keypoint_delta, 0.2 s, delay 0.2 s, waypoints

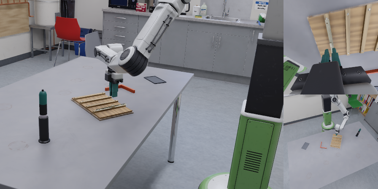R -107 584 1602, 1 100 0, -60 0 80, 12. Base. Camera 682, 2 34 94, 100 -7 0

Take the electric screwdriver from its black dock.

R492492487501500497497499504 B500500500
